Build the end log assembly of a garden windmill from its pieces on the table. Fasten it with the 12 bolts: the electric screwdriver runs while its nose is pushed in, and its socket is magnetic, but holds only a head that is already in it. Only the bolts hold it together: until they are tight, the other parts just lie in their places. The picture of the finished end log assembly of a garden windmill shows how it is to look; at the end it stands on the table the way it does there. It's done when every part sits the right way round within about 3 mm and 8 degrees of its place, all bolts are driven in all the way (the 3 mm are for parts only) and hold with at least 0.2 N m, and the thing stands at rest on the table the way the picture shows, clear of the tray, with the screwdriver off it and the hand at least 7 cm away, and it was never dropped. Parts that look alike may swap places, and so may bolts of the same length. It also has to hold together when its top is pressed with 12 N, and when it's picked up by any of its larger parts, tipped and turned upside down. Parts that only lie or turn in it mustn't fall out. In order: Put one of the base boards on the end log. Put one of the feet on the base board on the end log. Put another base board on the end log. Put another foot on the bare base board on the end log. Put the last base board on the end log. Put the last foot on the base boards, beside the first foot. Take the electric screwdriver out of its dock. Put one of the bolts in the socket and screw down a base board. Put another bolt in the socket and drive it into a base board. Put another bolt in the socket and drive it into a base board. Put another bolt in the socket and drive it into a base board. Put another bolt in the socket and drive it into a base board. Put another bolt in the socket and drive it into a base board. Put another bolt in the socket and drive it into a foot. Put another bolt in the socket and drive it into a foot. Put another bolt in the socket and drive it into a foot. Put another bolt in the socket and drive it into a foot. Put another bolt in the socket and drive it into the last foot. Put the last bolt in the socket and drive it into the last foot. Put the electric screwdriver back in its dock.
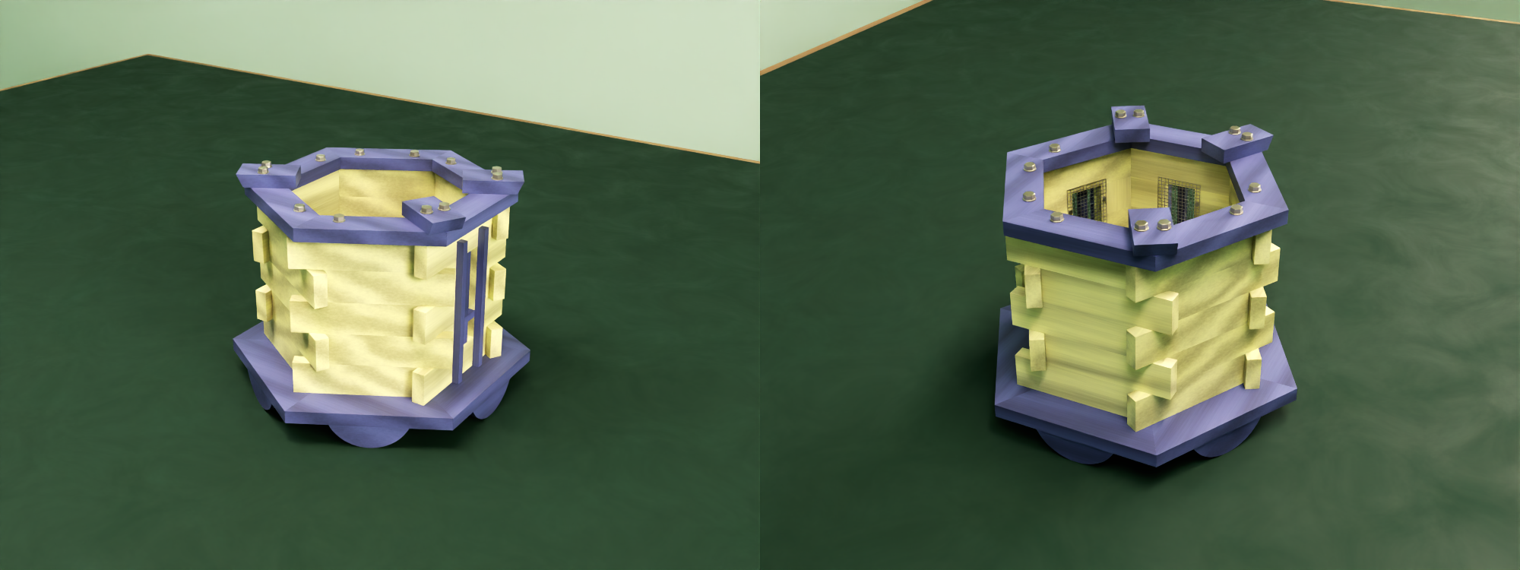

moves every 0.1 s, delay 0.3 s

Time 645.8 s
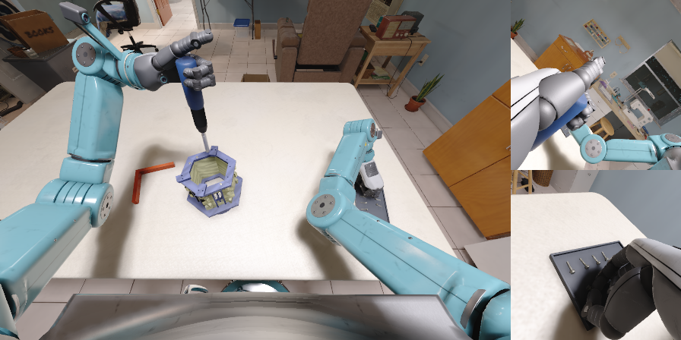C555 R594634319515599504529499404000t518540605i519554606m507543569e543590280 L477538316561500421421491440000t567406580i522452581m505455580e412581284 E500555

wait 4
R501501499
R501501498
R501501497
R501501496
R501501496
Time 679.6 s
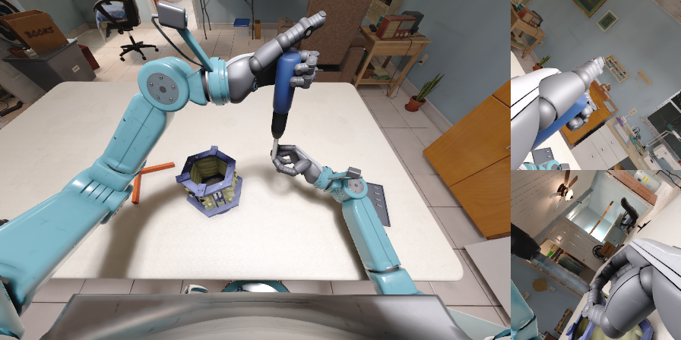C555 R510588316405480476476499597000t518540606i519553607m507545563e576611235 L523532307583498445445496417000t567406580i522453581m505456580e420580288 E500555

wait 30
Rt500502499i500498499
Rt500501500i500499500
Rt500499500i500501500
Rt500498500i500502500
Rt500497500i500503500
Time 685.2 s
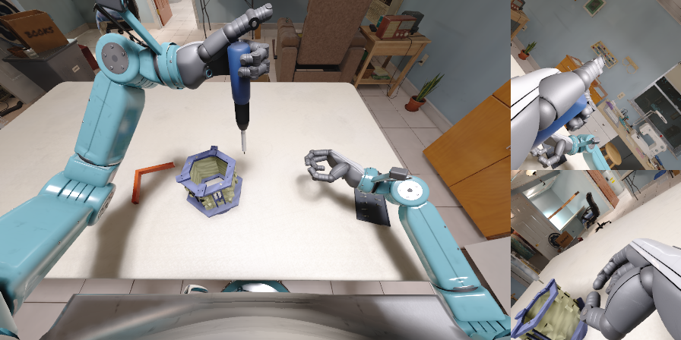C555 R536593313403520490491509599001t518536606i518559608m506544573e603600226 L501531311572499431431496428000t567406580i522453581m505456579e412579285 E500555

R545514491498509472500e517476484 L490511502
R543521491498509472500 L496507501
R542526491497509472500 L499504501
R540530493497509472500 L501502500
R539532494497509471500
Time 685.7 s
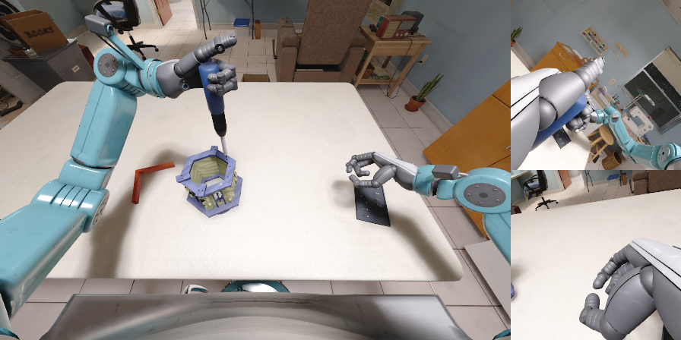C555 R563597309425566502513512598002t518535606i518560608m506544574e620582218 L488539313563498423423496437000t567406580i522453581m505456579e410581282 E500555

R540532493497509471500
R540532492497509472500 L500499500
R537533493497508473500
R532532495497508475500
R526528496498506480500
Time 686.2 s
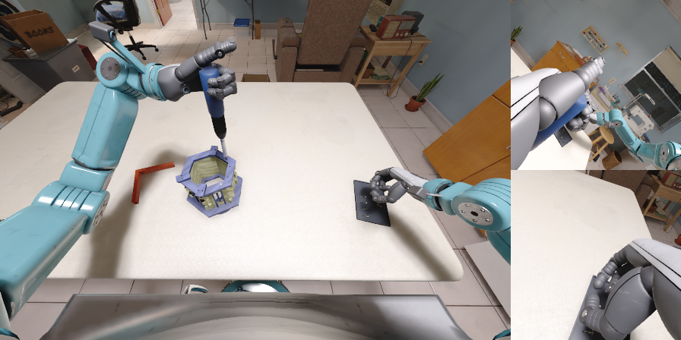C555 R589615305473596508536503593002t518535607i518560608m506544574e622578211 L488541313563498423423496437000t566406580i522453581m505456579e410581282 E500555

R518522496498504486500
R509515497499503492500
R504509498
R501504499500500499500
hold
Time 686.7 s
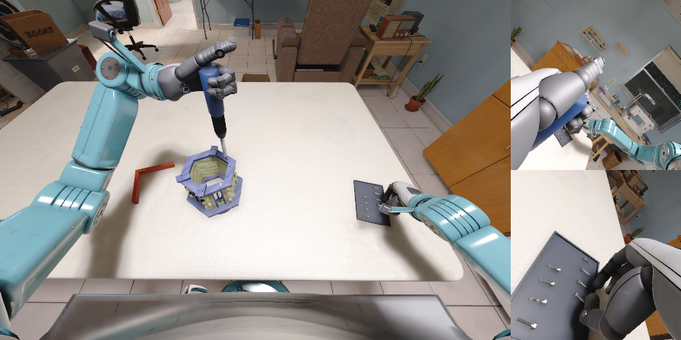C555 R604628303508600505545492589002t518535607i518560608m506544574e619582211 L488541313563499423423496437000t566406580i522453581m505456579e410581282 E500555

hold
hold
hold
hold
hold
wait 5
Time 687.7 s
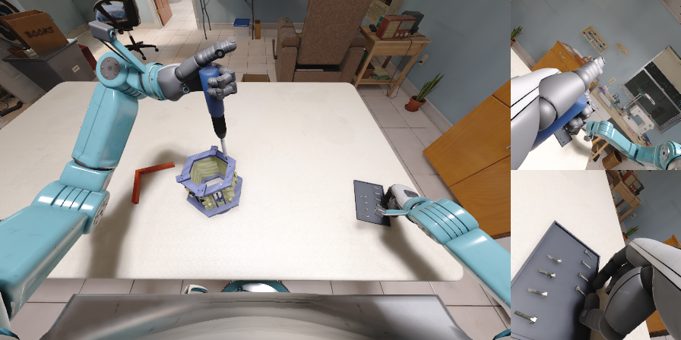C555 R605630302510599505545491589002t518535607i518560608m506544574e619582211 L488541313563499423423496437000t566406580i522453581m505456579e410581282 E500555

hold
hold
hold
hold
hold
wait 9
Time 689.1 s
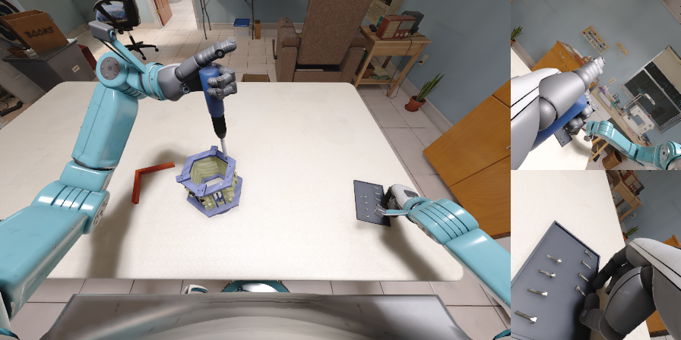C555 R605630302510599505545491589002t518535607i518560608m506544574e619582211 L488541313563499423423496437000t566406580i522453581m505456579e410581282 E500555

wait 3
L501500500
L501501500
L501501500
L501501499
L501502499
L500502500
L500502500
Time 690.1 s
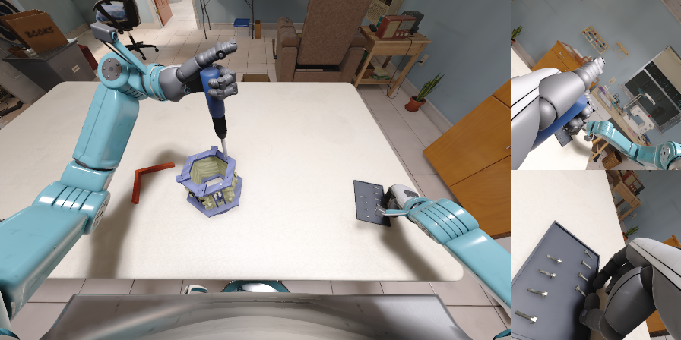C555 R605630302510599505545491589002t518535607i518560608m506544574e619582211 L488541313563499423423496437000t566406580i522453581m505456579e410582282 E500555

L500499500
hold
hold
hold
hold
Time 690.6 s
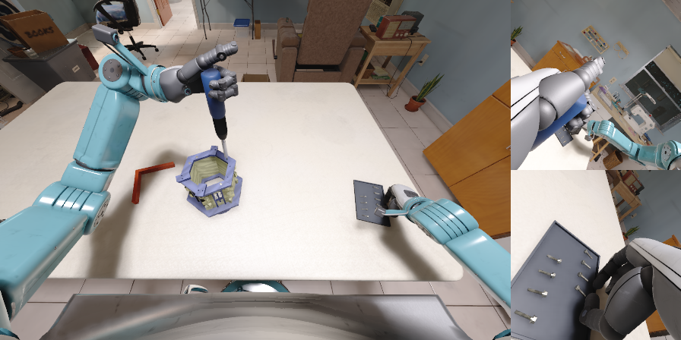C555 R605630303510599505545491589002t518535607i518560608m506544574e619582211 L488542314563499423423496437000t566406580i522453581m505456579e410582282 E500555

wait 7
L500500500
hold
L500500501
L500501501
L499500501
hold
hold
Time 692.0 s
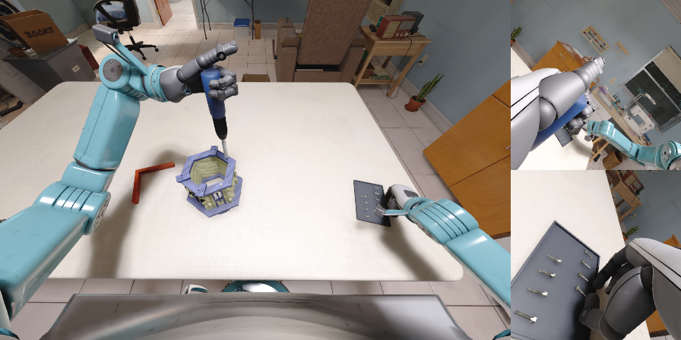C555 R605630302510599505545491589002t518535607i518560608m506544574e619582211 L488542314563499423423496437000t566406580i522453581m505456579e410582282 E500555

hold
L499500499
L500500499
L501499498
L502500499
L502500500
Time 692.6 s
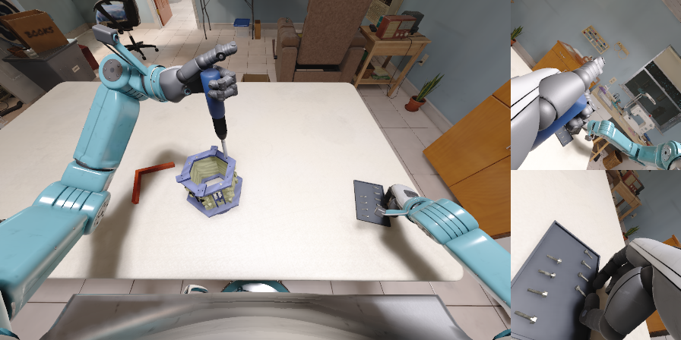C555 R605630302510599505545491589002t518535607i518560608m506544574e619582211 L488542314563499423423496437000t566406580i522453581m505456579e410582282 E500555

L501500501
L500500502
hold
L499500501
L498500499
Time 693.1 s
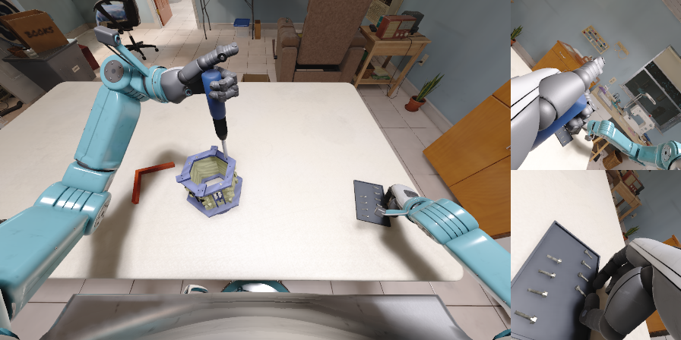C555 R605630302510599505545491589002t518535607i518560608m506544574e619582211 L488542314563499423423496437000t566406580i522453581m505456579e410582282 E500555

L498501498
L499501498
L500500498
L502500498
L502500499
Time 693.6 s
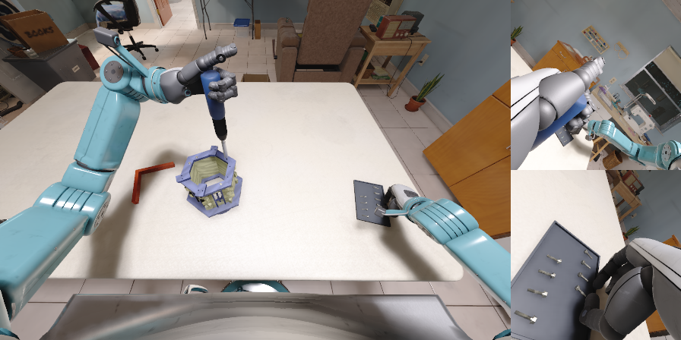C555 R605630302510599505545491589002t518535607i518560608m506544574e619582211 L488543314563499423423496437000t566406580i522453581m505456579e410582281 E500555

L501500501
L500500502
L500501501
hold
hold
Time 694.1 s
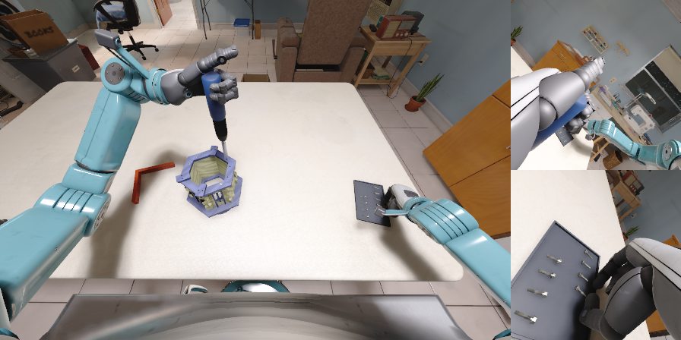C555 R605630302510599505545491589002t518535607i518560608m506544574e619582211 L488543314563499423423496437000t566406580i522453581m505456579e410582281 E500555

L500500500
hold
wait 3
Le515509500
hold
hold
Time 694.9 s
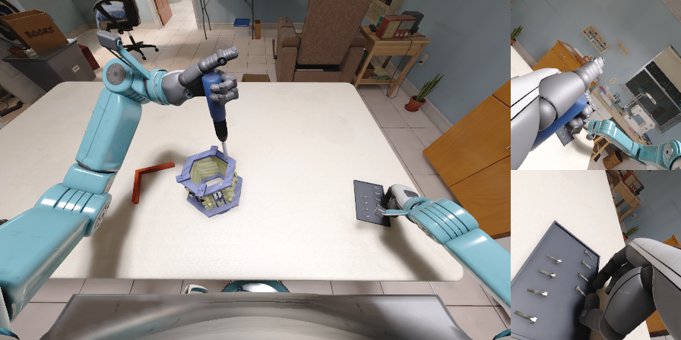C555 R605630302510599505545491589002t518535607i518560608m506544574e619582211 L488544314563499423423496437000t566406580i522453581m505456579e410583281 E500555

hold
hold
hold
hold
hold
hold
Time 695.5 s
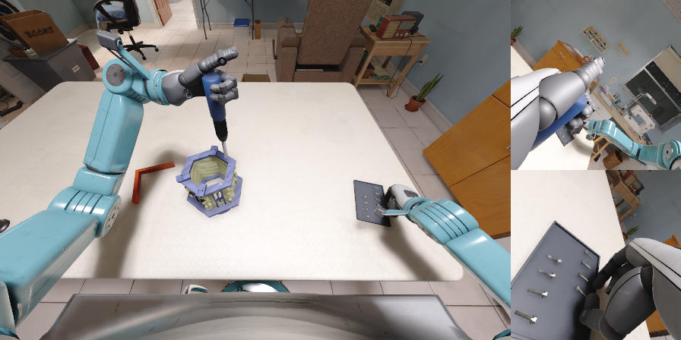C555 R605630302510599505545491589002t518535607i518560608m506544574e619582211 L488544314563499423423496437000t566406580i522453581m505456579e414585281 E500555

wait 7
L500500500
hold
L500500500
L499500500
hold
L500500499
hold
L501501499
hold
L500500500500501500500
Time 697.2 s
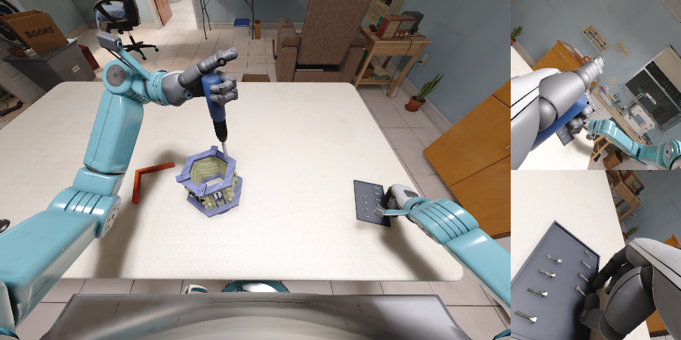C555 R605630302510599505545491589002t518535607i518560608m506544574e619582211 L488544314563499423423496437000t566406580i522453581m505456579e414585281 E500555

hold
hold
L500499500
hold
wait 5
Li500500497m500500497
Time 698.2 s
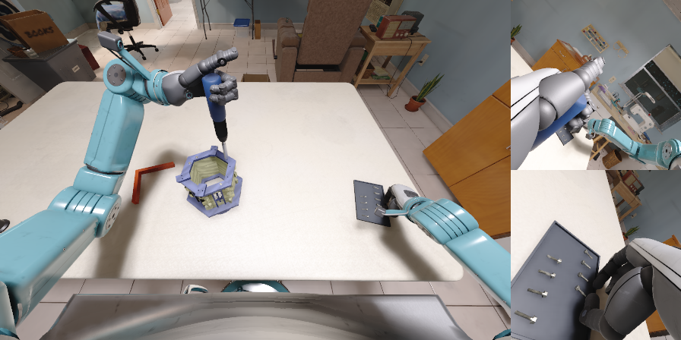C555 R605630302510599505545491589002t518535607i518560608m506544574e619582211 L488544314563498422422496437000t566406580i522453581m505457579e414585281 E500555

L500501500i500501497
L500504500
L500507500i501501495m500500494
L501507500
L501506500
L500506500
L500506501
L500507501
hold
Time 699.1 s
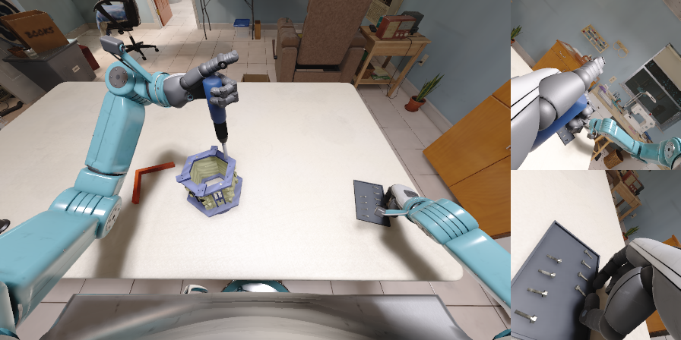C555 R605630303510599505545491589002t518535607i518560608m506544574e619582211 L488545314563500422422497437000t567406580i522454581m505457579e414586281 E500555

L500507501
hold
hold
L500507501
hold
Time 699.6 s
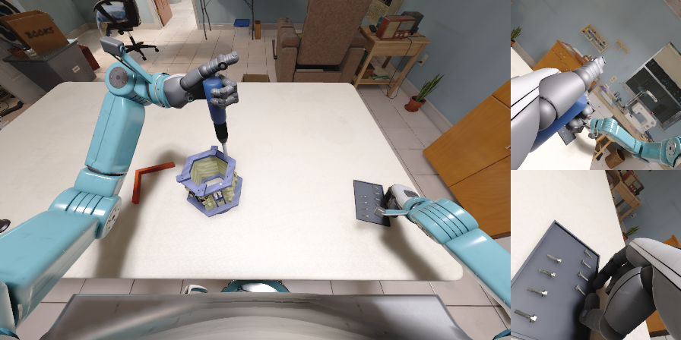C555 R604630303510599505545491589002t518535607i518560608m506544574e619583211 L488546314563501422422497437000t567406580i522453581m505457579e414586281 E500555

L500507502
L500507502
hold
L500508501
hold
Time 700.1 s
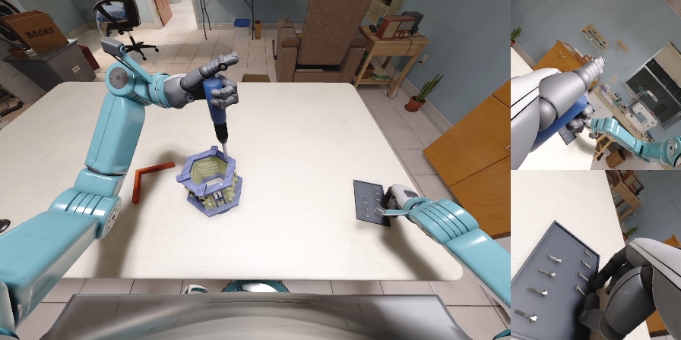C555 R605630303510599505545491589002t518535607i518560608m506544574e619582211 L488546314563501422422497437000t567406580i522453581m505457579e414586281 E500555

hold
hold
hold
hold
hold
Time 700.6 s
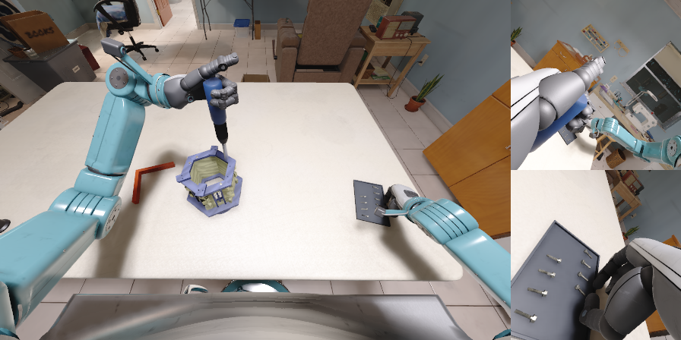C555 R605630303510599505545491589002t518535607i518560608m506544574e619583211 L488546314563501422422497437000t567406580i522453581m505457579e414586281 E500555

hold
hold
L500507501
L500508501
hold
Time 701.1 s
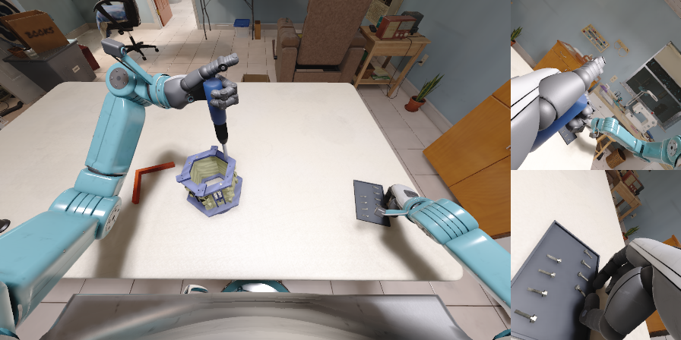C555 R605630303510599505545491589002t518535607i518560608m506544574e619582211 L488546314563501422422497437000t567406580i522453581m505457579e414586281 E500555

L500507502
hold
hold
L500507501
hold
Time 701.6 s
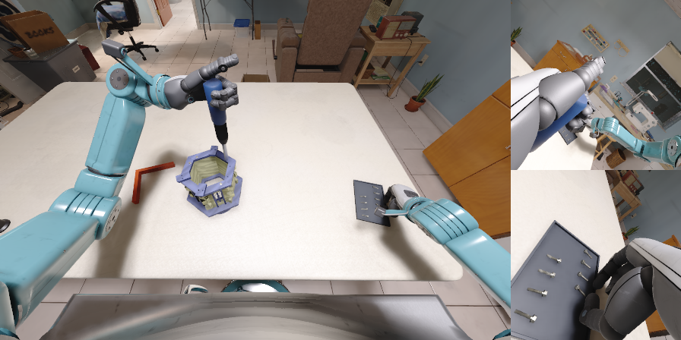C555 R605630303510599505545491589002t518535607i518560608m506544574e619583211 L488547314563501422422497437000t567406580i522453581m505457579e414586281 E500555

L500508501
hold
hold
hold
hold
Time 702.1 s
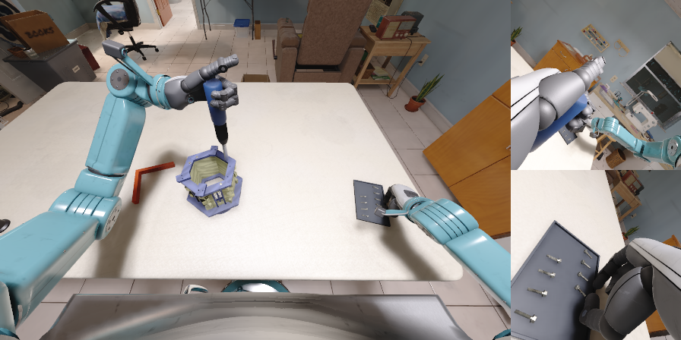C555 R605630303510599505545491589002t518535607i518560608m506544574e619582211 L488547314563501422422497437000t567406580i522453581m505457579e414586281 E500555

hold
hold
hold
L500508501
Li500501495
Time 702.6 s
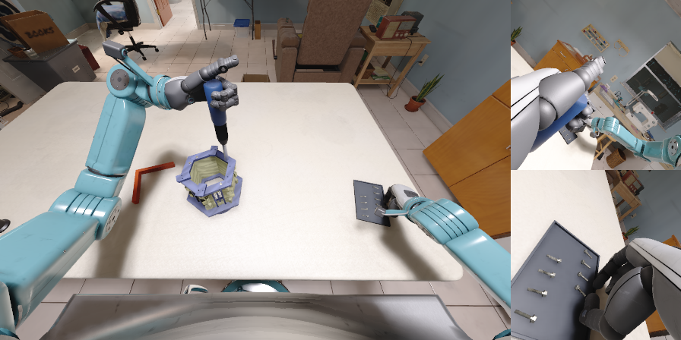C555 R605630303510599505545491589002t518535607i518560608m506544574e619582211 L488547314563501422422497437000t567406580i522453581m505457579e414586281 E500555

hold
hold
hold
L500507502
hold
hold
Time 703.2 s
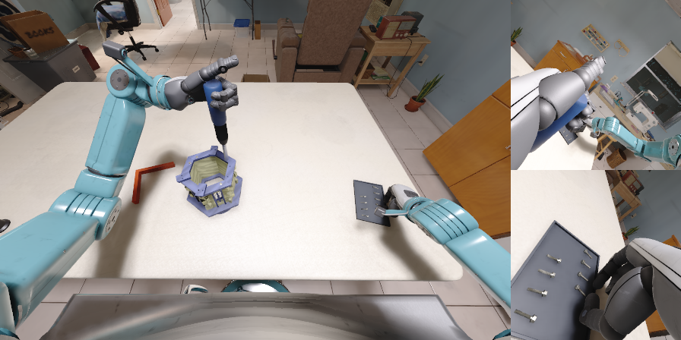C555 R605630303510599505545491589002t518535607i518560608m506544574e619582211 L488547314563502422422497437000t567406580i522454581m505457579e414586281 E500555

L500508501
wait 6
Le511511495
hold
hold
hold
L500507502
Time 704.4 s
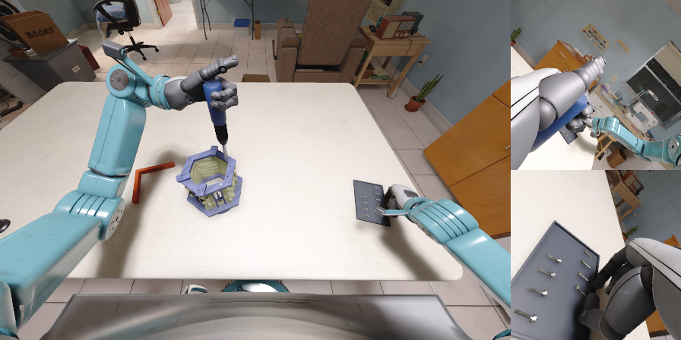C555 R605630303510599505545491589002t518535607i518560608m506544574e619582211 L488547314563502422422497437000t567406580i522454581m505457579e415587280 E500555

L500504502
L501501502
L509501497500500503500
L518503491504500508500m500500495
L525508486506500513500
L528513484508499515500
L528515484509499515500
